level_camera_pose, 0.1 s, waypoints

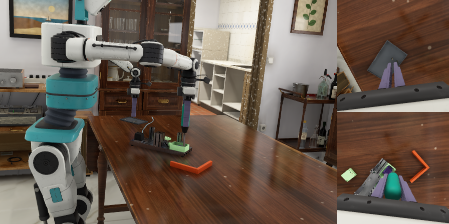R 101 373 1518, 0 100 0, 8 0 -100, 37. L -177 484 2089, 0 100 0, 15 0 -99, 8. Base. Camera 1292, 2 21 98, 100 -7 0
R525593629500600500508500400037 L456621772500600500515500401008 B500500500

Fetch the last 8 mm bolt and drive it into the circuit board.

R525593629501600501508501400000 L456621772500600500516500401009
